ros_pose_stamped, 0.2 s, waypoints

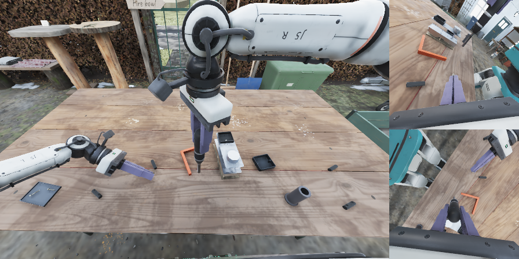R 379 -32 281, 0 0 -100, 91 42 0, 33. L 385 157 82, -20 -83 -52, -76 -20 62, 2. Base. Head -3 46. Camera 151 -4 575, 69 -4 -72, -5 -100 0
right_pose: {position: {x: 0.3789, y: -0.0320, z: 0.2806}, orientation: {x: 0.538, y: 0.843, z: -0.001, w: 0.001}}
right_gripper: {position: 0.0331}
left_pose: {position: {x: 0.3851, y: 0.1567, z: 0.0821}, orientation: {x: 0.765, y: -0.417, z: 0.128, w: 0.473}}
left_gripper: {position: 0.0018}
base: {forward: 0.0000, left: 0.0000, turn_left: 0.000}
head: {pan: -0.051, tilt: 0.804}

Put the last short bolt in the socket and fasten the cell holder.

right_pose: {position: {x: 0.3788, y: -0.0326, z: 0.2826}, orientation: {x: 0.537, y: 0.843, z: 0.000, w: 0.001}}
right_gripper: {position: 0.0231}
left_pose: {position: {x: 0.3905, y: 0.0663, z: 0.0821}, orientation: {x: 0.594, y: -0.582, z: 0.276, w: 0.482}}
left_gripper: {position: 0.0027}
base: {forward: 0.0000, left: 0.0000, turn_left: -0.001}
head: {pan: -0.048, tilt: 0.805}
